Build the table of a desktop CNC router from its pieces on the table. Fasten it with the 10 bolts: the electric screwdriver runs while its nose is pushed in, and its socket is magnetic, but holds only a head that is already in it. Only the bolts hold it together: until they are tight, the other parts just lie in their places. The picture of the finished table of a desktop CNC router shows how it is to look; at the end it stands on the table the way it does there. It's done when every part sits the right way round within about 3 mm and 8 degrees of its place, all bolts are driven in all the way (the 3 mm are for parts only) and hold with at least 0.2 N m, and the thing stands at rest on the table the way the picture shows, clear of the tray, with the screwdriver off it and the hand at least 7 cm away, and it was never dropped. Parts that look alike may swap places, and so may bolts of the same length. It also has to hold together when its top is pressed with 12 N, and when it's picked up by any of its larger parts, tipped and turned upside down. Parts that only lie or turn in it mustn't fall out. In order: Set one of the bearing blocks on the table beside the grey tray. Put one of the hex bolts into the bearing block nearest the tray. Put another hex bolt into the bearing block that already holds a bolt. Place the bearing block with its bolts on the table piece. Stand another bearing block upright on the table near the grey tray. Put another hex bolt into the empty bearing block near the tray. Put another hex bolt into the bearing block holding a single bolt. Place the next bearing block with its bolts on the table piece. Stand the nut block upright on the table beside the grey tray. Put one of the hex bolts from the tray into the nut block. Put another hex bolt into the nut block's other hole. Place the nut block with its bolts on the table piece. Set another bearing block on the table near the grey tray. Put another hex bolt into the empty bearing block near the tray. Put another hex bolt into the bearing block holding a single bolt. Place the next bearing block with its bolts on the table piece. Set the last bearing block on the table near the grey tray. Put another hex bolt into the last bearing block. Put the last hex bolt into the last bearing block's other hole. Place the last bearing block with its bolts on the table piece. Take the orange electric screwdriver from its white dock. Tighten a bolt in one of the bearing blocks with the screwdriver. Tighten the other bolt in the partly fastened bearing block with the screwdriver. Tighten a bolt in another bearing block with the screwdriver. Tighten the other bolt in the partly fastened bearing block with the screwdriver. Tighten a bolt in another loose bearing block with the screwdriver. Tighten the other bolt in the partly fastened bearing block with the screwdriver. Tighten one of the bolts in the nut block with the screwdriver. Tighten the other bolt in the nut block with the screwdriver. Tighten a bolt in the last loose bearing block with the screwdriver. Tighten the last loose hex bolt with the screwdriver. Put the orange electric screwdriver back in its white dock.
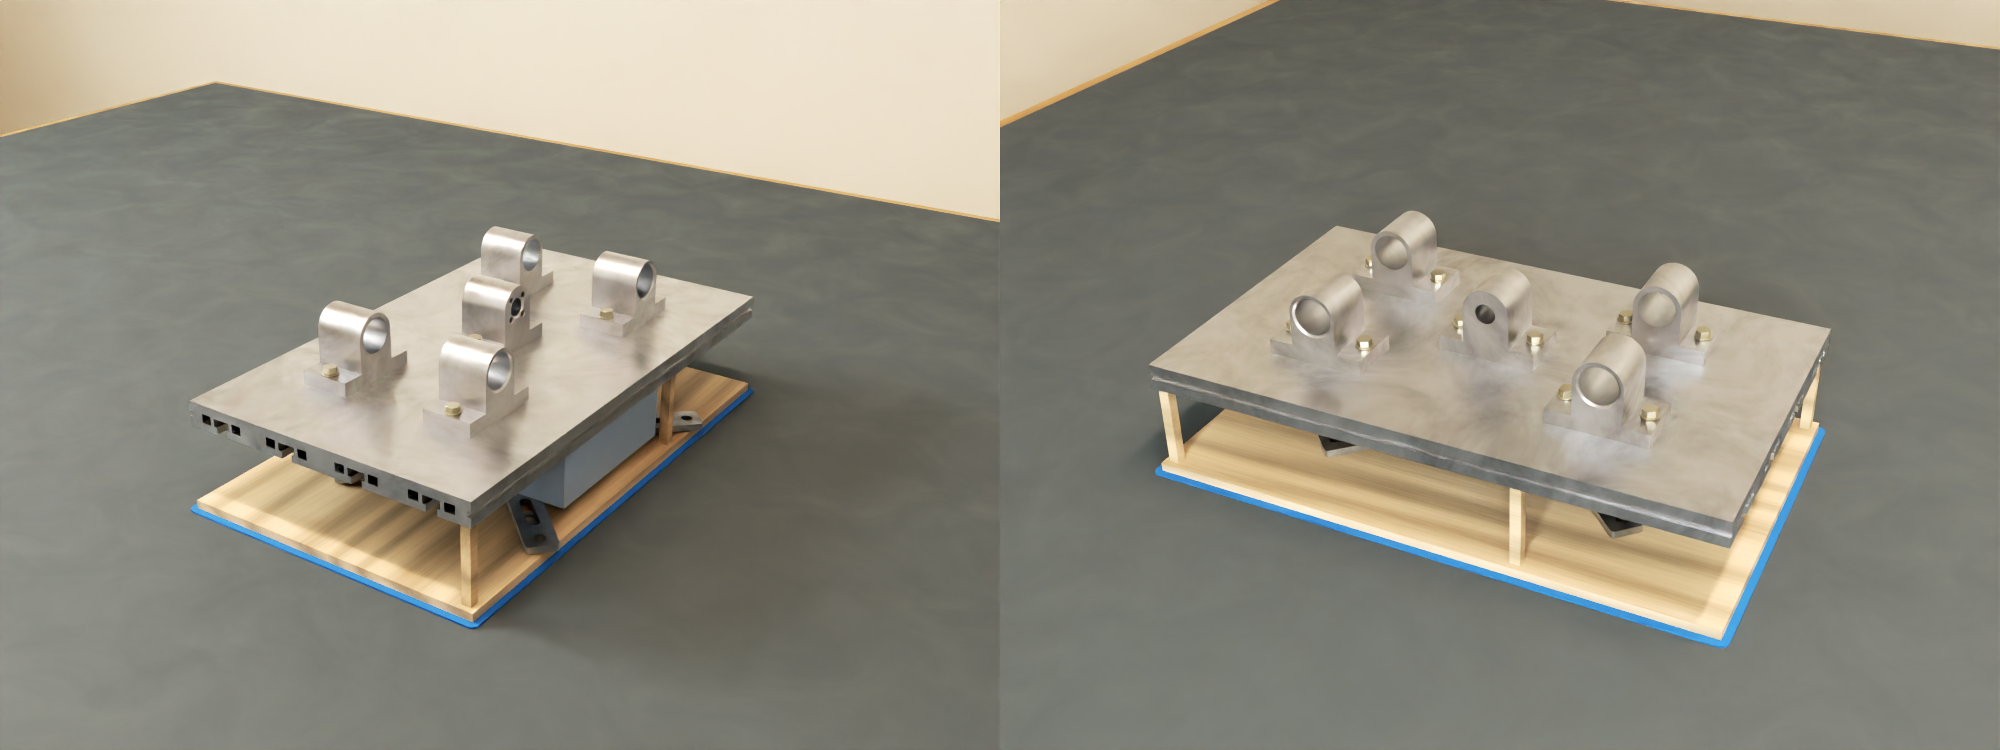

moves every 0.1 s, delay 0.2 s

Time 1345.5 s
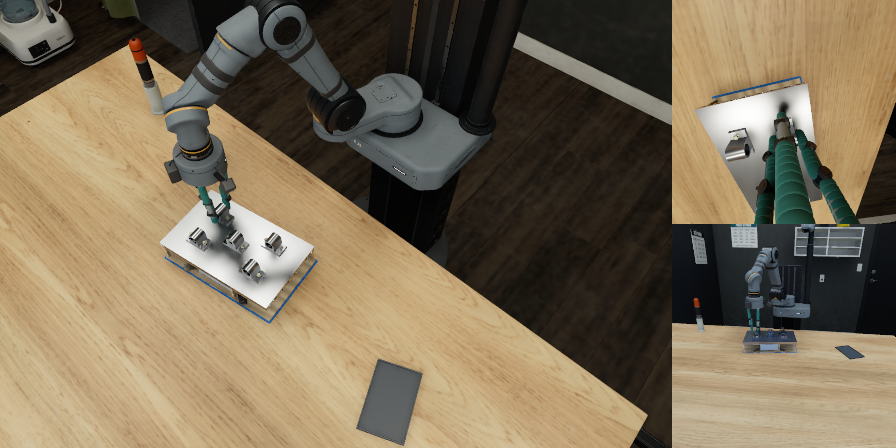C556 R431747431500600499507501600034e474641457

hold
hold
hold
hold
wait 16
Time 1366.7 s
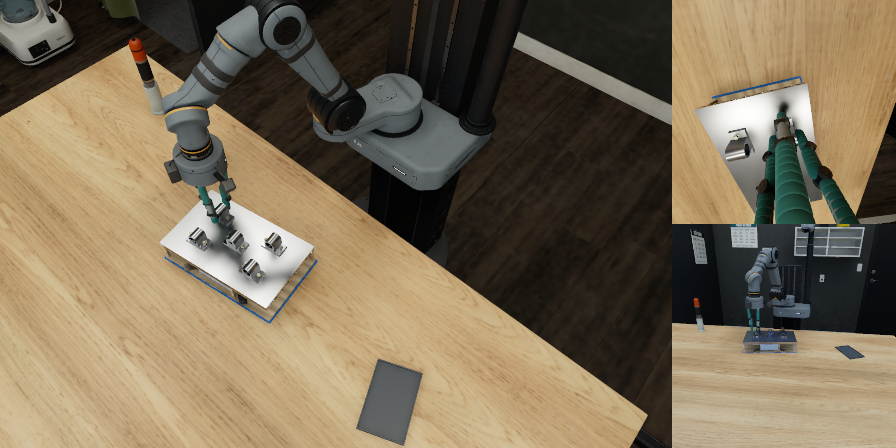C556 R431747431500600499507501600034e474641457

hold
hold
hold
hold
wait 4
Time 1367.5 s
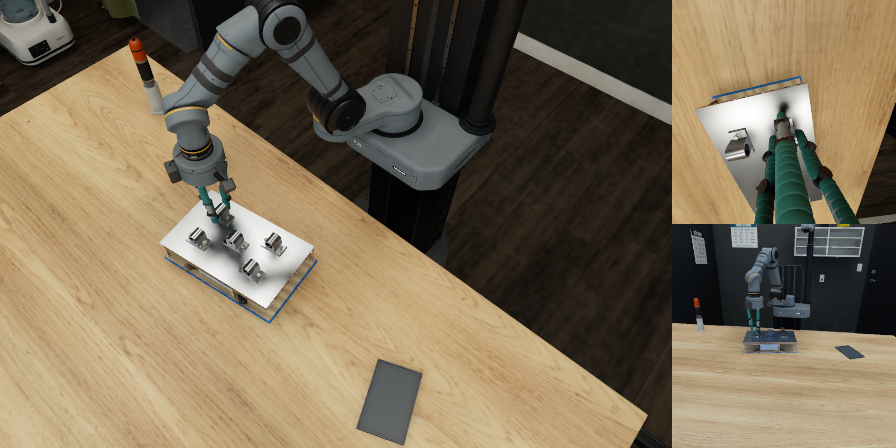C556 R431747431500600499507501600034e474641457

hold
hold
hold
hold
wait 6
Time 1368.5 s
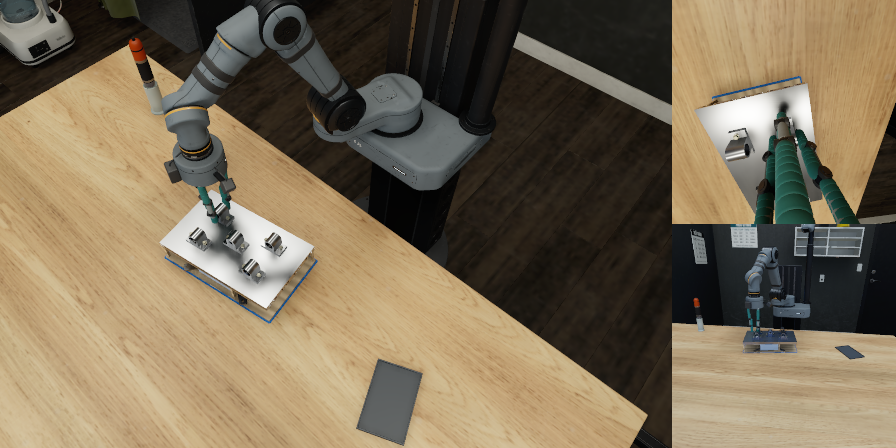C556 R431747431500600499507501600034e474641457

hold
hold
hold
hold
hold
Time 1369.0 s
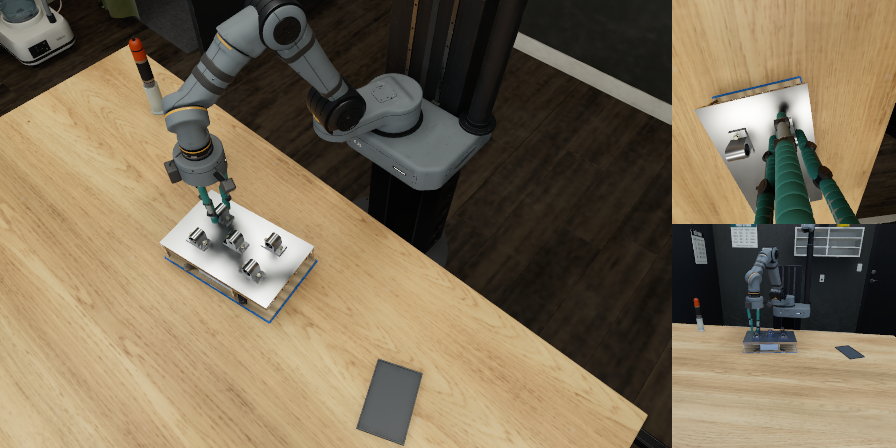C556 R431747431500600499507501600034e474641457

hold
hold
hold
hold
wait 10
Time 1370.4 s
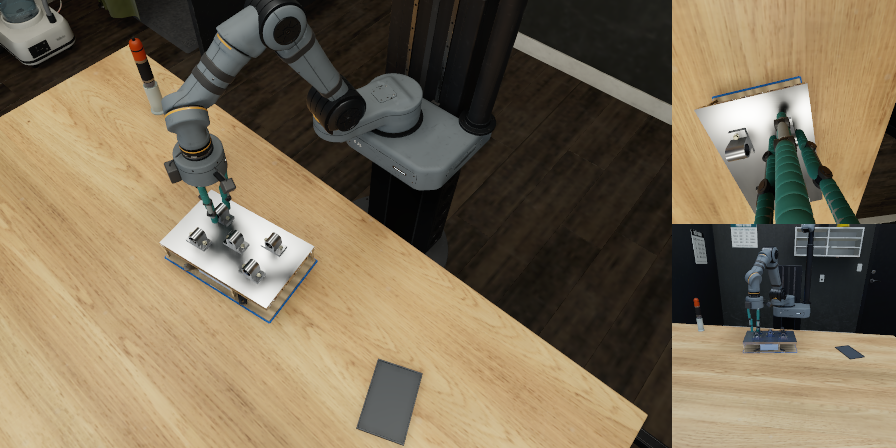C556 R431747431500600499507501600034e474641457

hold
hold
hold
hold
hold
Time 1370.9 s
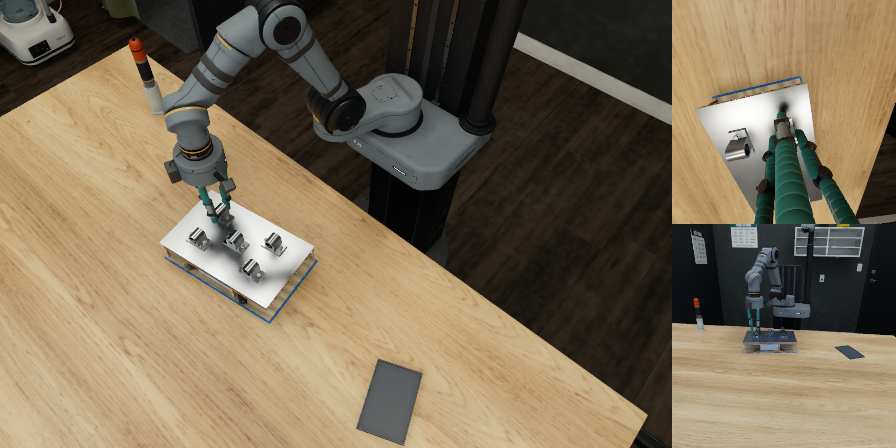C556 R431747431500600499507501600034e474641457

hold
hold
hold
hold
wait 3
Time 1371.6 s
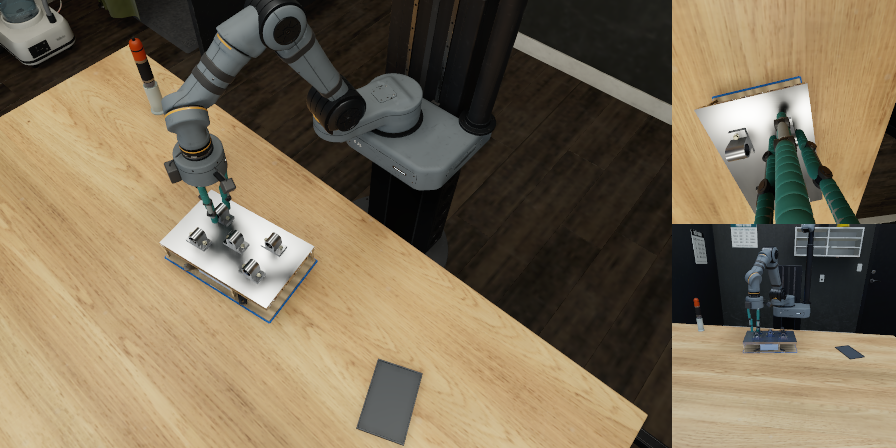C556 R431747431500600499507501600034e474641457

hold
hold
hold
hold
hold
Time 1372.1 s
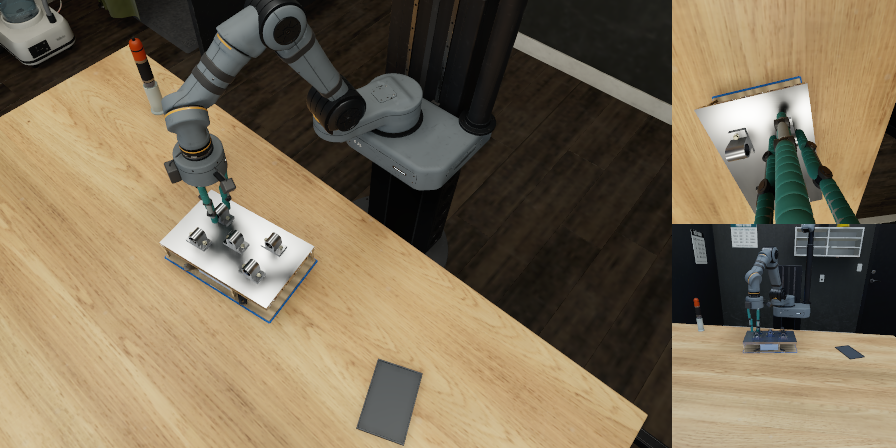C556 R431747431500600499507501600034e474641457

hold
hold
hold
hold
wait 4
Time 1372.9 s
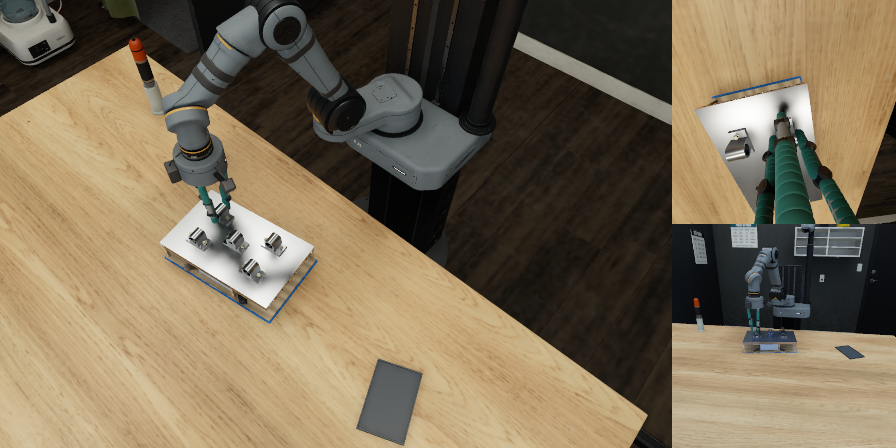C556 R431747431500600499507501600034e474641457

hold
hold
hold
hold
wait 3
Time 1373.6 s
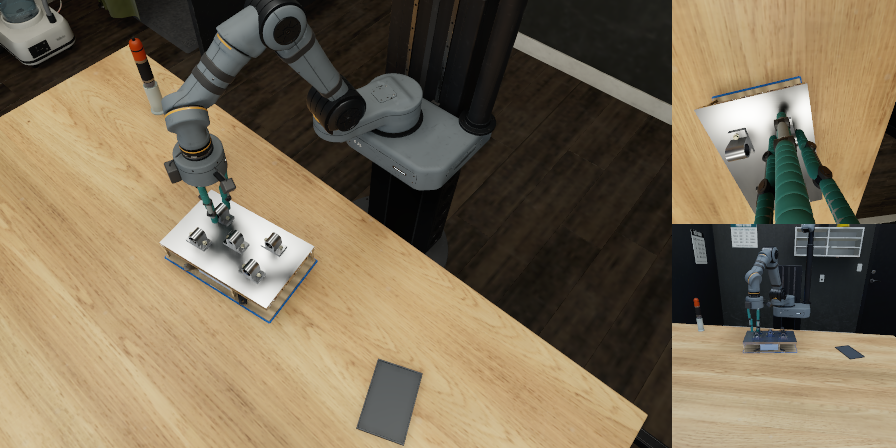C556 R431747431500600499507501600034e474641457

hold
hold
hold
hold
hold
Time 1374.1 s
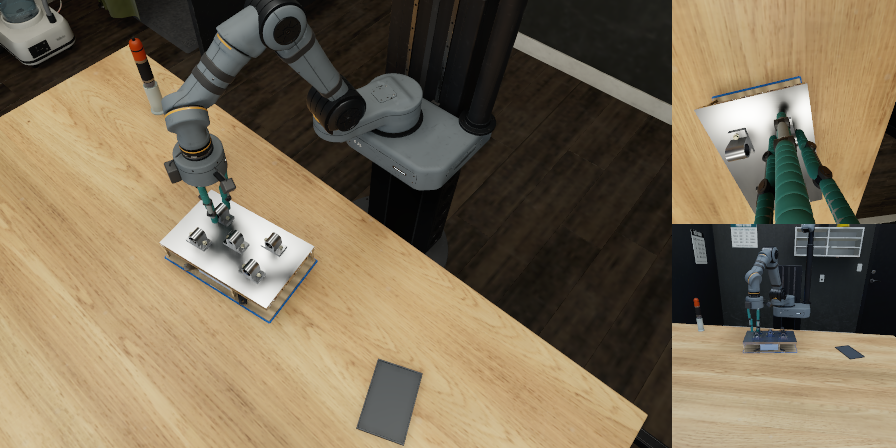C556 R431747431500600499507501600034e474641457

hold
hold
hold
hold
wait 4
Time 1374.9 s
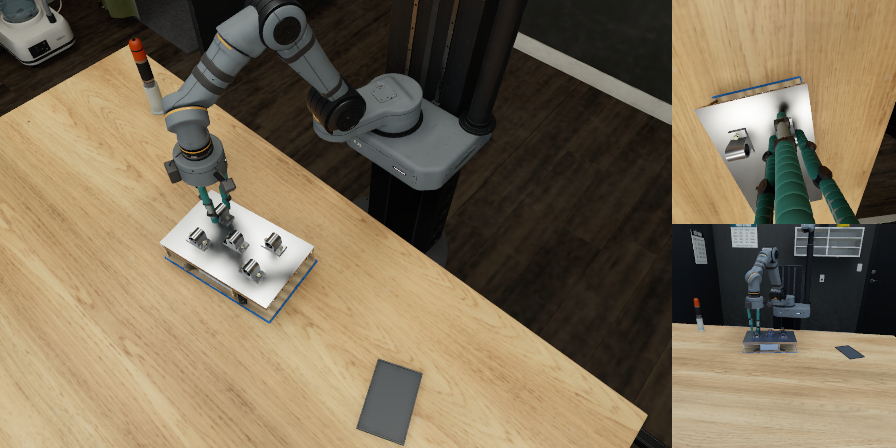C556 R431747431500600499507501600034e474641457

hold
hold
hold
hold
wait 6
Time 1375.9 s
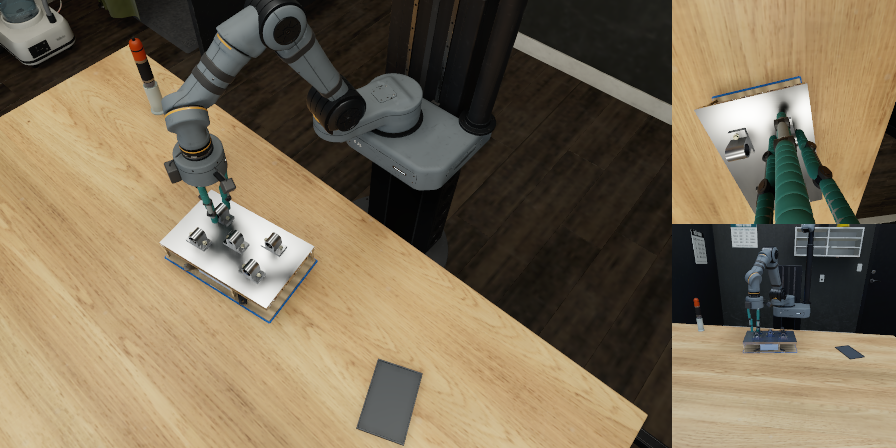C556 R431747431500600499507501600034e474641457

hold
hold
hold
hold
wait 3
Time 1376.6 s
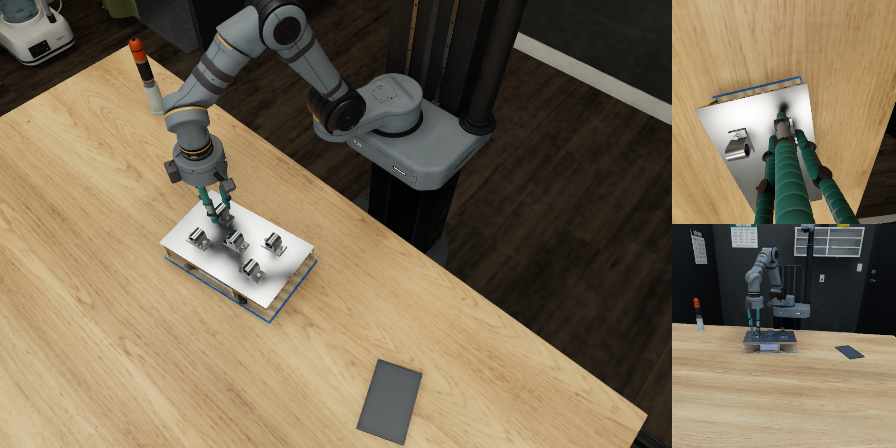C556 R431747431500600499507501600034e474641457

hold
hold
hold
hold
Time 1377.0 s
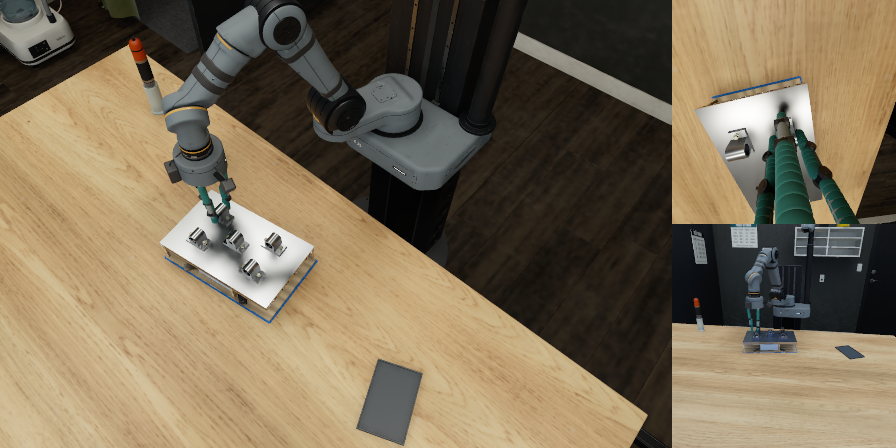C556 R431747431500600499507501600034e474641457

hold
hold
hold
hold
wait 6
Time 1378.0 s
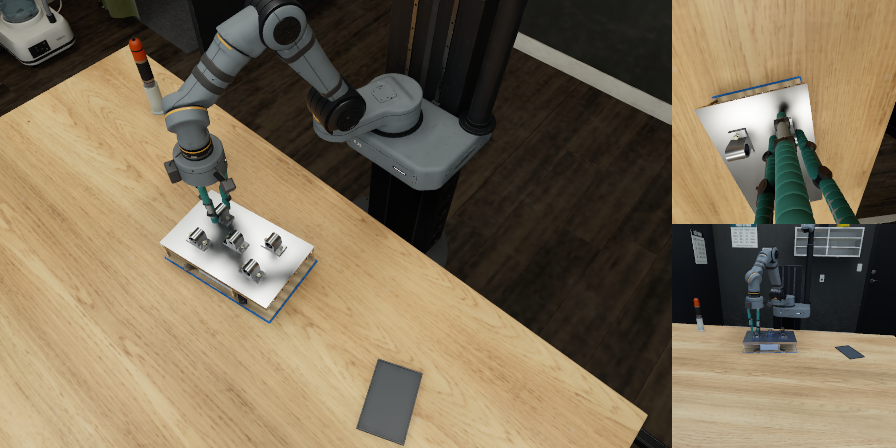C556 R431747431500600499507501600034e474641457

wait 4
R500500500500500500514
R500500500500500500505
hold
hold
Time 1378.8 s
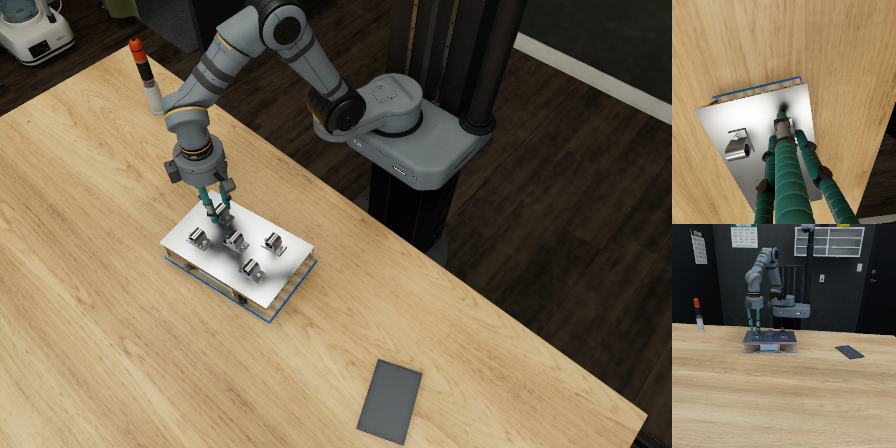C556 R431747431500600499507501600040e474641457

R500500500500500500506
hold
hold
hold
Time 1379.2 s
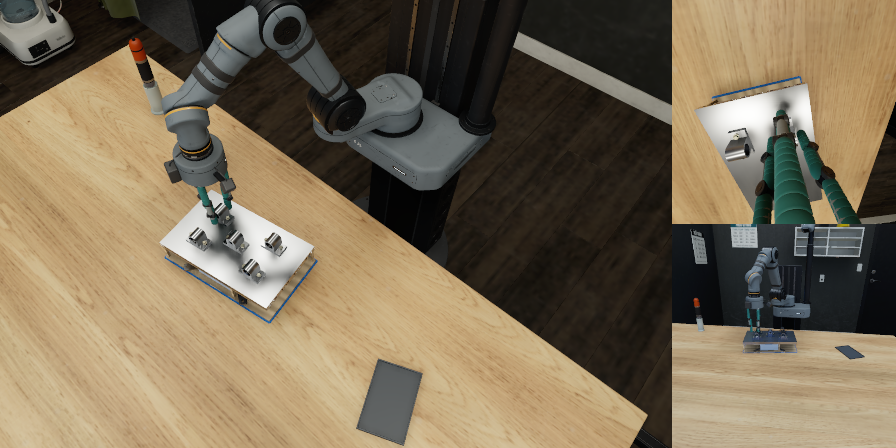C556 R431747431500600499507501600046e474641457

R500499500
R500498500
R500494500
R500487500
R499477503
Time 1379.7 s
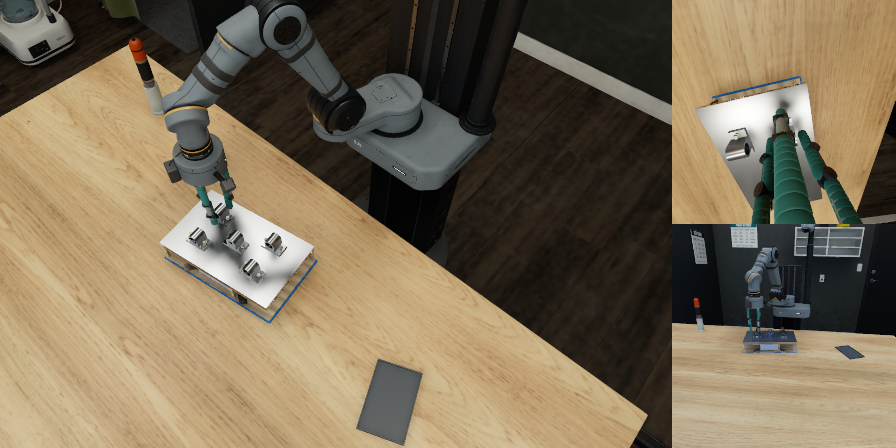C556 R431746432500600499507501600045e475640457

R496466510500501500500
R491460520
R486465532500502499500
R483473540501503499516
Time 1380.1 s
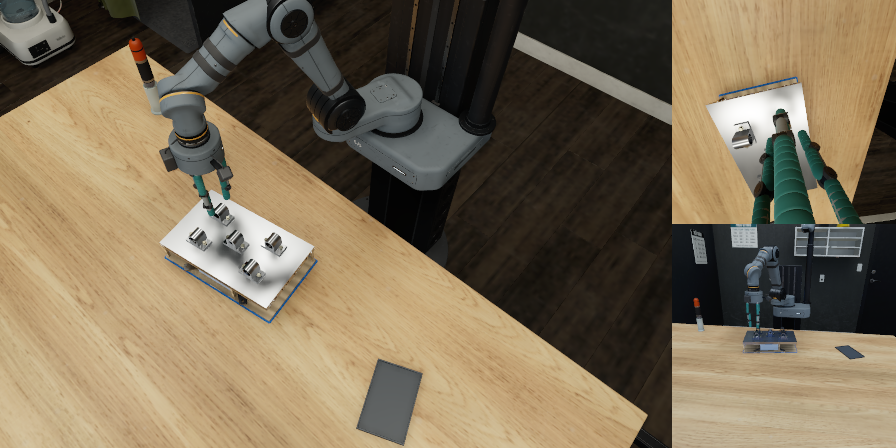C556 R430734434500600499507501600045e479638462

R483478545501503499500
R483480546501503500500
R483481547501503500500
R483483548500503499500
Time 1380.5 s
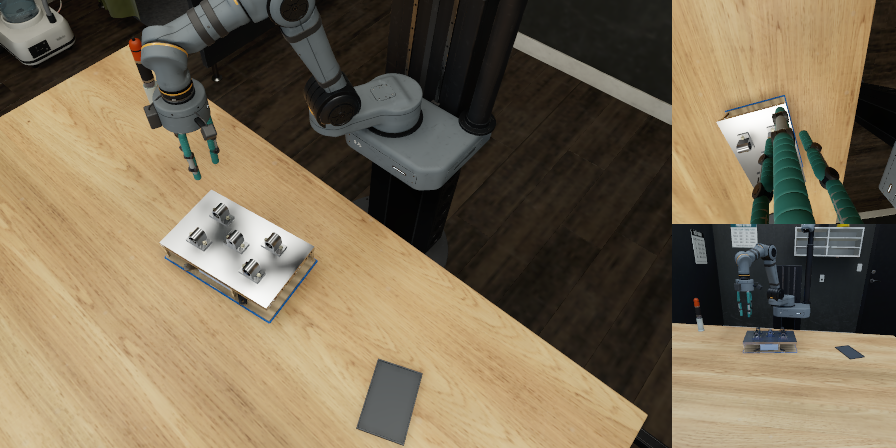C556 R424723449500600499511501599055e479637470

R482484548500503499500
R483484548501503500500
R484483546501503500500
R484483544501504500500
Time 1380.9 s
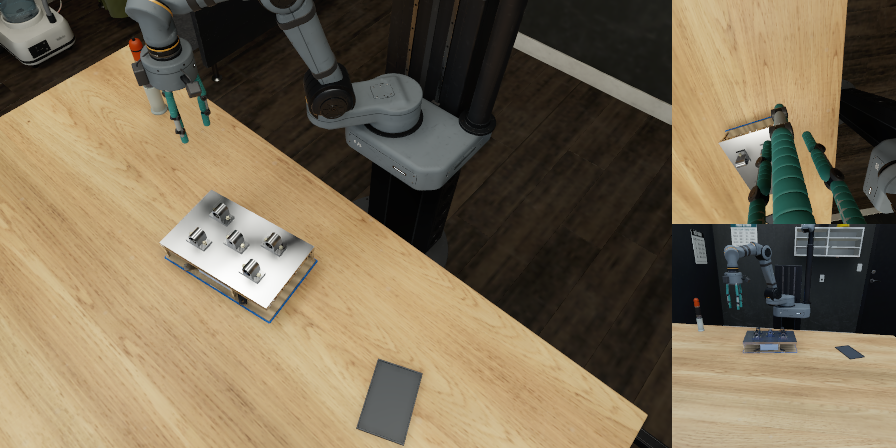C556 R416714473501600499516501599061e474638482

R482483544
R482483544501503500500
R483484544
R484486541500502500500
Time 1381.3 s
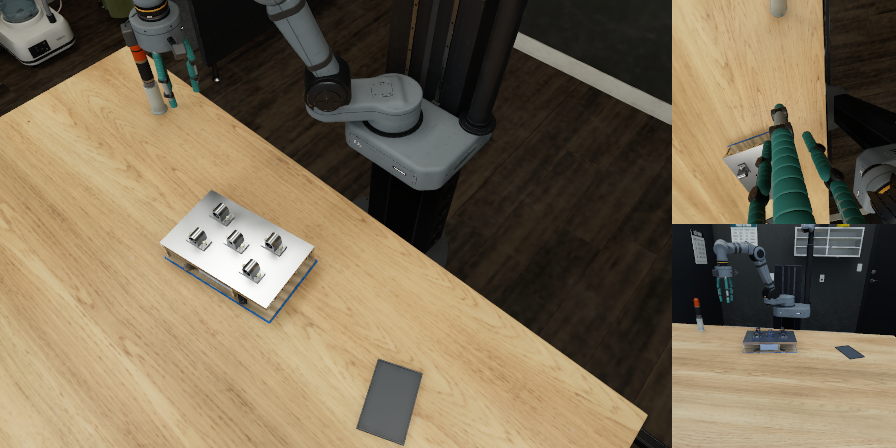C556 R409706493500600499520501598061e466640492

R487488531
R492492520
R495495510501500500500
R498498505
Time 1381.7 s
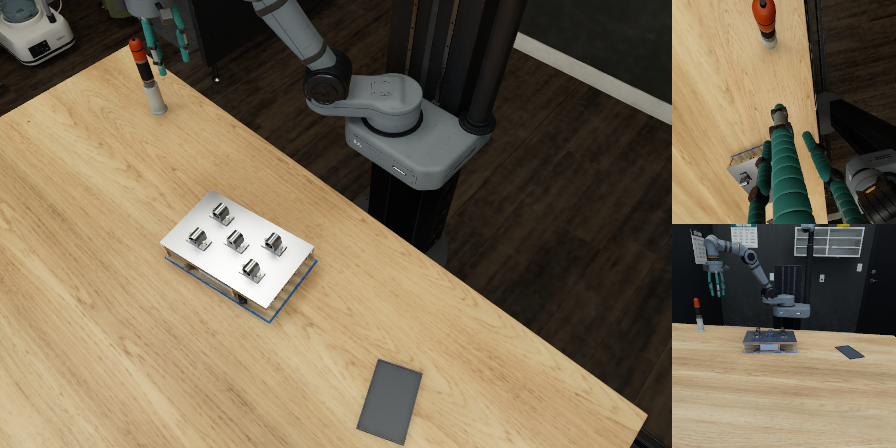C556 R403700509501600499523501597061e458645501

R499500502
hold
hold
hold
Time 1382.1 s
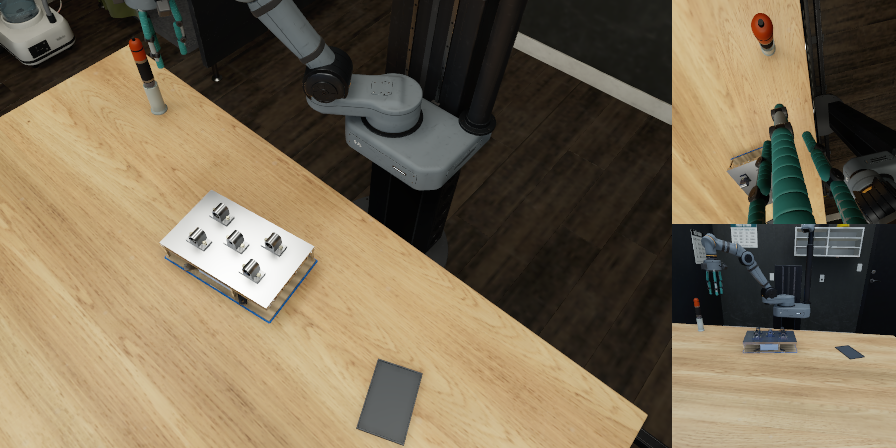C556 R402699511501600500523500597061e457646502

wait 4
R500498500
R500492500e500493501
R500485500e501484501
R500482500e501480500
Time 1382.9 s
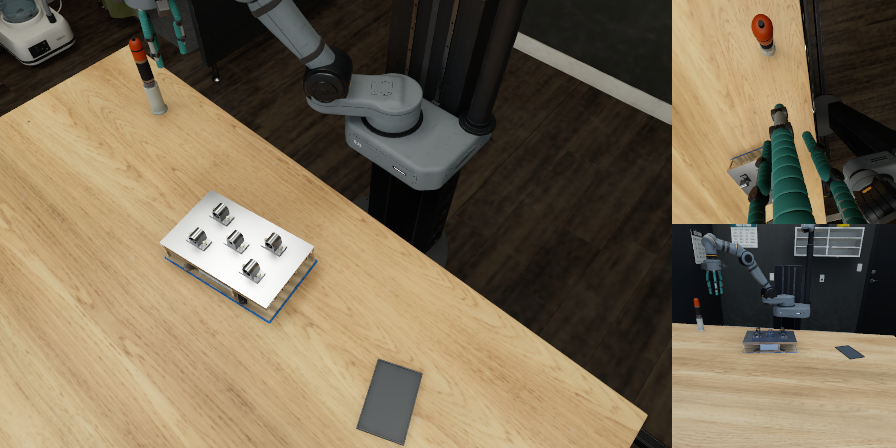C556 R402699511501600500523500597061e456646502

R500484500e500483500
R499490500
hold
hold
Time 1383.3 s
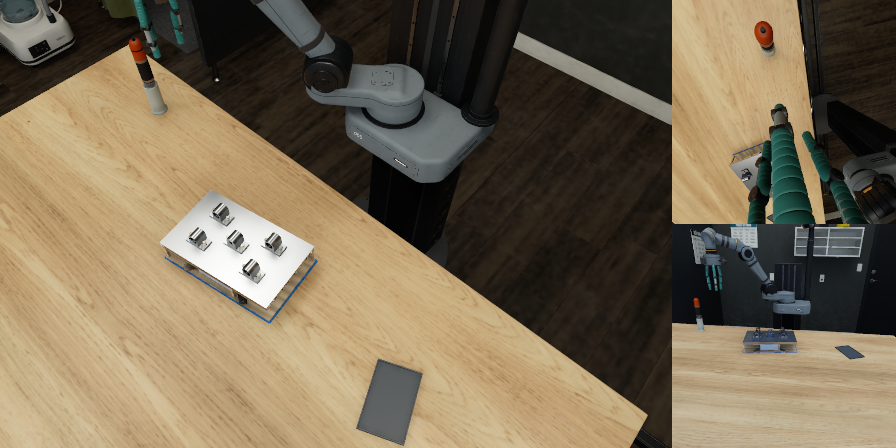C556 R402691511501600500523500597061e456639502

hold
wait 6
B500499500
B500491500
B500477500
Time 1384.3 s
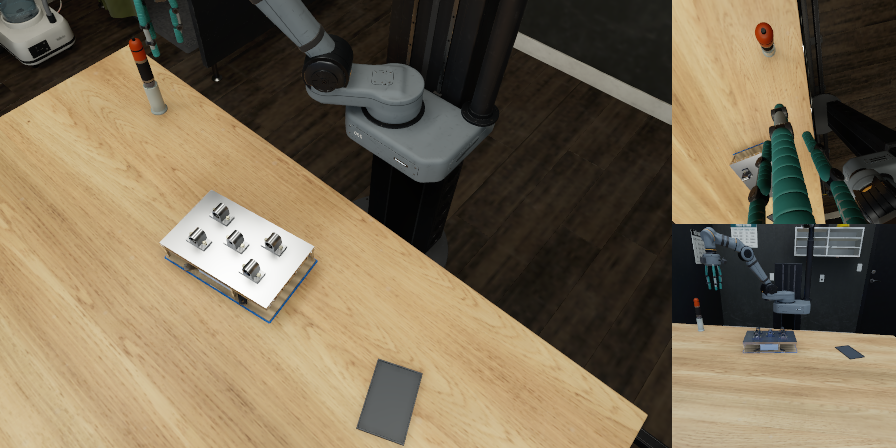C556 R402691511501600500523500597061e456639502

B500462500
B500451500
B500445501
B500446501
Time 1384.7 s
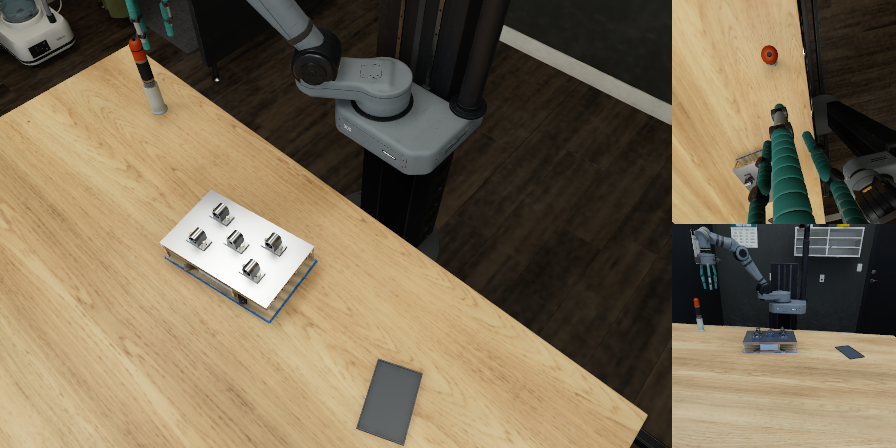C556 R391691521500600500523500597061e445639512

B500452500
R501500499 B500462500
B500477500
hold
